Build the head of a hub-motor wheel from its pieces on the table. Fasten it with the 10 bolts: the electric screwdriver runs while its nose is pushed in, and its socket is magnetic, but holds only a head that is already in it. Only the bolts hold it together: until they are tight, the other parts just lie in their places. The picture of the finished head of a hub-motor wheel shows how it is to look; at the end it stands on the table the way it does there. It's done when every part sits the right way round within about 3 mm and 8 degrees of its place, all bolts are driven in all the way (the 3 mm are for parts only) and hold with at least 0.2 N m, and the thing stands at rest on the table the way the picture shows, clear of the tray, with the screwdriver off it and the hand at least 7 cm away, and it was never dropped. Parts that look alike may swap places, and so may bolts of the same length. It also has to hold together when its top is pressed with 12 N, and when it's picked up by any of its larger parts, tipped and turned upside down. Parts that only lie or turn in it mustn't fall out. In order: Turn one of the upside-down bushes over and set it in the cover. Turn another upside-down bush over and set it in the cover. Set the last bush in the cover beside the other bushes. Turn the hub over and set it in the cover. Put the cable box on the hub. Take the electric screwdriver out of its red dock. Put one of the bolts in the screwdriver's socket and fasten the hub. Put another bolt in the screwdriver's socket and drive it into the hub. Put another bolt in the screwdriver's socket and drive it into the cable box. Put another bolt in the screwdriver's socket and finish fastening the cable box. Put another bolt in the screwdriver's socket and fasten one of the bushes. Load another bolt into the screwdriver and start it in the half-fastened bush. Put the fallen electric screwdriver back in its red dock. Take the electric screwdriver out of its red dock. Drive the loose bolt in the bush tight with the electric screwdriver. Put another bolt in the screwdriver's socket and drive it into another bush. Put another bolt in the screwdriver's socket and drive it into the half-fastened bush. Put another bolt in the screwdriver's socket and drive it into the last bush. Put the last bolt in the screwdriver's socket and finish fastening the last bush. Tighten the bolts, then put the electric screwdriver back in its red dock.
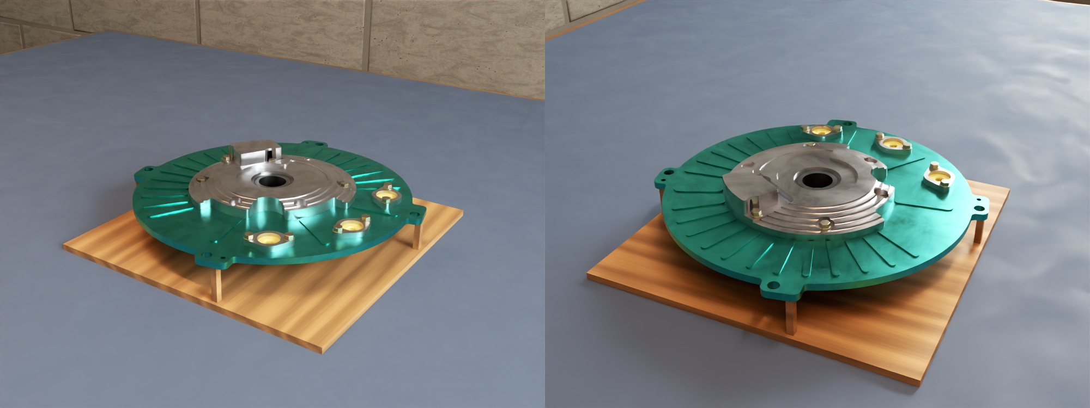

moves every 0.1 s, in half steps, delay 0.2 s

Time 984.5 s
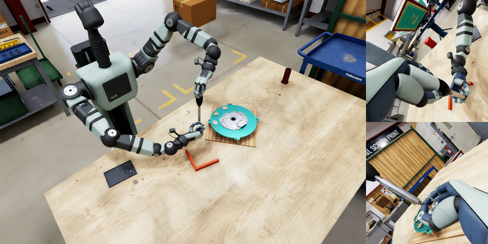C546 R504714452533484593594500467000t514534590i516545591m506537558r492535552e397702422 L506675460491597475548526584027t513481605i520441605m506442605r492464547e477619536

L492494491506512494500
L492494491506512496500
L492494491506514496500
L490494491506514494500
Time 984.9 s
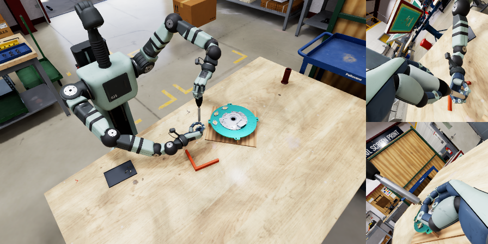C546 R504714452533484593594500467000t514534590i516545591m506537558r492535552e397702422 L505675458493598480554521582027t513481604i520441605m506442605r492464547e477619533

L490496491508512494500
L490496491508512496500
Rt501502499
L496494501
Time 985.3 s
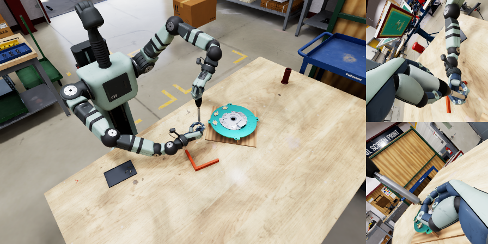C546 R504714452533484593594500467000t514534590i516545591m506537558r492535552e398702422 L504674456495599486562515577027t513481604i520441605m506442605r492464547e479621530

hold
hold
hold
hold
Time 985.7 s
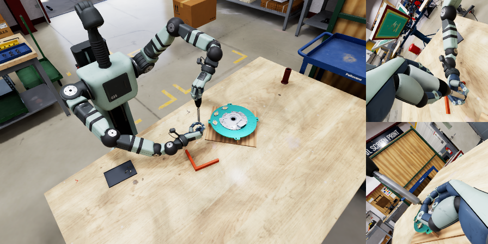C546 R504714452533484593594500467000t515534590i516545591m506537558r492535552e397702422 L504674456495599487565513575027t513481604i520441605m506442605r492464547e479622529

hold
L497496501501502498500
L498496499
hold
hold
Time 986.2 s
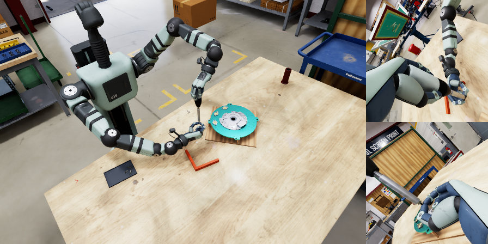C546 R504714452533484593594500467000t515534590i516545591m506537558r492535552e398702422 L504674456495599488566512574027t513481604i520441605m506442605r492464547e480622529

Lt503471490
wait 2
L495496503
L496494505498500499500
L498490508496500501500
L500488513493500502500
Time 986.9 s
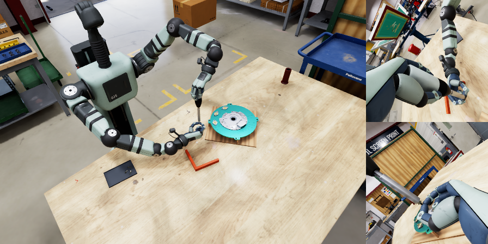C546 R504714452533484593594500467000t515534590i516545591m506537558r492535552e398702422 L504674456495599488566512574027t513481605i520441605m506442605r492464547e480622528

L501488515491500503500t504471489
L501488517488500505500
L501488515488500505500
L501490511492500504500
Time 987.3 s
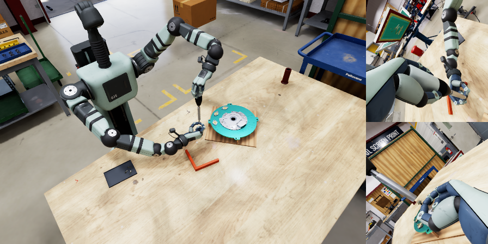C546 R504714452533484593594500467000t515534590i516545591m506537558r492535552e398702422 L505672458493598481565518573027t513481605i520441605m506442605r492464547e481623533

L498494506496500501500
L497496501t502471489
hold
L496496501
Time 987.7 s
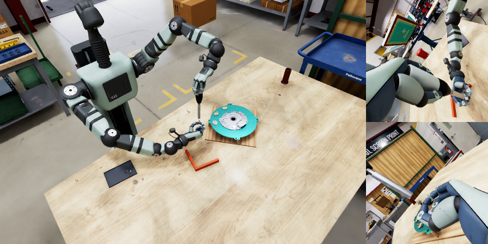C546 R504714452533484593594500467000t515534590i516545591m506537558r492535552e398702422 L506671460491597476565524572027t514481604i520441605m506442605r492464547e482623535

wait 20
Lt502471490
hold
hold
hold
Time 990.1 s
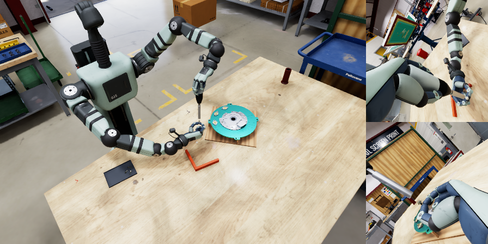C546 R504714452533484593594500467000t515534590i516545591m506537558r492535552e397702422 L506671460491597476565523572027t514481605i520441605m506442605r492464547e482623535

hold
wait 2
L497500501501496503500
L500506500503488505500
L502510501504482508500
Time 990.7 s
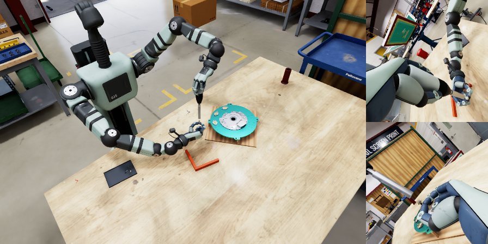C546 R504714452533484593594500467000t515534590i516545591m506537558r492535552e397702422 L506671460491597476565524573027t513481605i520441605m506442605r492464547e482623535

L500512500504482508500
L499512502503486505500
L497508501501494503500
L496504499
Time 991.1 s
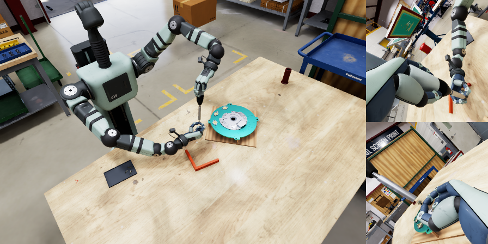C546 R504714452533484593594500467000t515534590i516545591m506537558r492535552e398702422 L507674460489597478555525580027t513481605i520441605m506442605r492464547e481622536

hold
L494498498
L495498496
L495498496
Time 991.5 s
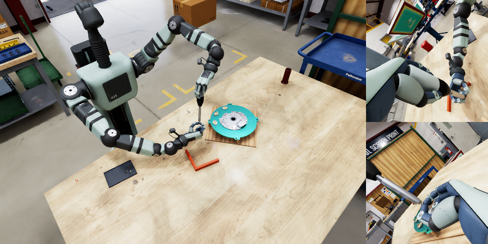C546 R504714452533484593594500467000t515534590i516545591m506537558r492535552e397702422 L507675459488597478552525581027t513481605i520441605m506442605r492464547e480622535

Rt501503499i501495496 L494496498
Rr500500499 L494496498501502498500
Rt501504498i501494496m500500499 L493496496503508497500
Rt501505498 L494496494504514495500
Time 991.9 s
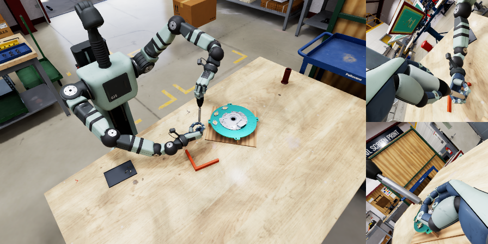C546 R504714452533484593594500467000t515534590i516545591m506537558r492535552e397702422 L507675459488597478552525581027t513481605i520441605m506442605r492464547e481622535

Ri502493495r500500499 L496496492504516495500
Rt501506498m500501499 L496496494506516496500
Rt501507497i501492494m500501498r500501498 L494498494506516496500
Ri498492494 L492498493506516496500
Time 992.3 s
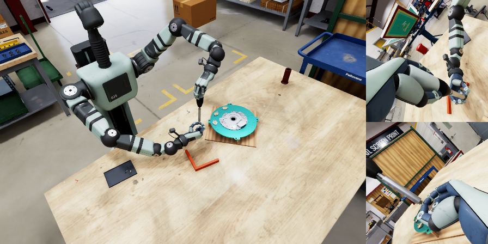C546 R504714452533484593594500467000t515534590i519544591m506537557r492535550e398702422 L506675457490598482562520576027t513481605i520441605m506442605r492464547e483625531

Rt503508496 L492496493506516494500
Ri501490493m500500499r500500499 L492494493506516494500
Rt503509495m500500498 L492494493506516496500
Rr500501499 L493494496503512497500
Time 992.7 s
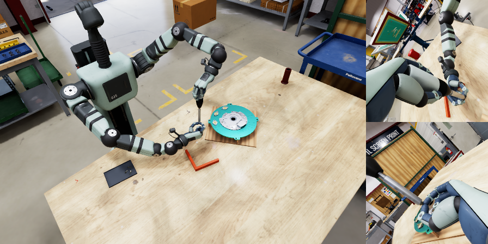C546 R504714452533484593594500467000t515534590i516545591m506538555r492536549e398702422 L505675456492599488571514569027t513481605i520441605m506442605r492464547e486629527

Rr500501499
L496494501500502500500
L495494503
hold
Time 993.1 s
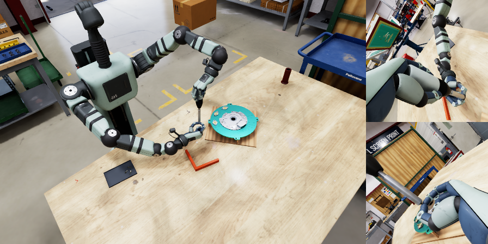C546 R504714452533484593594500467000t516534590i517545591m506538553r492536547e397702422 L505675455492599491576512564027t513481605i520441605m506442605r492464547e487632526

Lt503471489
hold
Rt500505497i500494496
Rt500501500i500499500
Rt500499500i500501500
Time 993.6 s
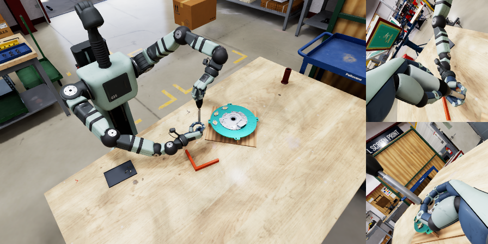C546 R504714452533484593594500467000t516534590i517545591m506538553r492536547e397702422 L505675455492599491576512564027t513481605i520441605m506442605r492464547e487632526

Ri501501500
Rt500499500i500501500
Rt500498500i500502500
Rt500495500i500505500
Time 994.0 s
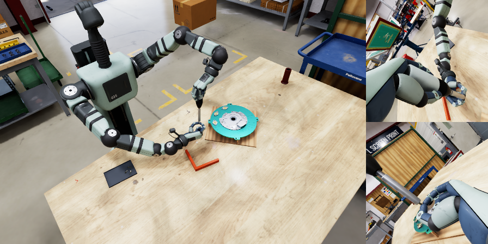C546 R504714452533484593594500467000t516533590i516546591m506538553r492536547e397702422 L505675455492599491576512564027t513481604i520441605m506442605r492464547e487632526

Rt499493500i499507500m500499504r500498503
Ri499506500m500499506r500499504
Rm500499506r500499504
Rm499500505r500499505
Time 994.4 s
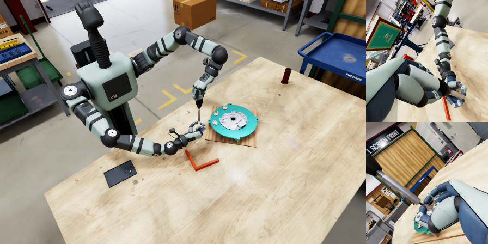C546 R504714452533484593594500467002t516529590i516550591m506537554r492536548e397702422 L505674455492599491576512564027t513481604i520441605m506442605r492464547e487632526

Ri499501500
Rm500500502r500499503
hold
Rm500500501
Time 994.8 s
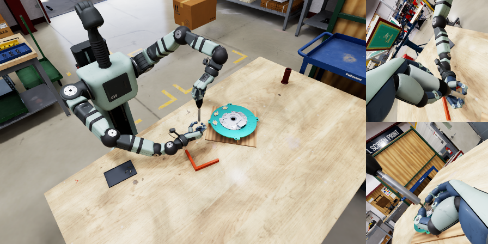C546 R504714452533484593594500467007t515525590i515554591m505536561r492534554e397702422 L505675455492599491576512564027t513481604i520441605m506442605r492464547e487632526

hold
hold
hold
hold
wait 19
